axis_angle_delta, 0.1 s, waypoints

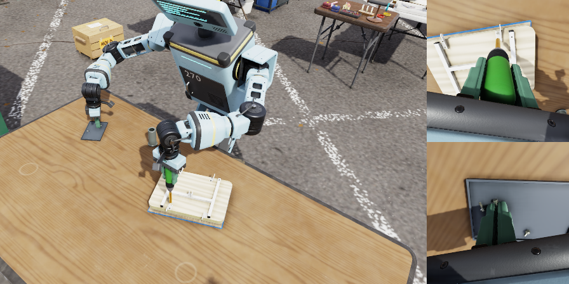R 444 -399 15, 0 0 -100, 65 76 0, 3. L 623 250 208, -1 0 -100, 2 -100 0, 33. Base. Camera 1232 803 1094, -64 -40 -65, -58 81 7

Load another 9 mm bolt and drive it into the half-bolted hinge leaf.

right position: 0.0 0.0 -0.1; rotation: 0.37 0.49 -0.79 0.6; gripper: 0.6
left position: -0.3 -0.2 -0.6; rotation: 0.77 -0.30 0.56 0.2; gripper: 2.3
base: 0.0 0.0 0.0
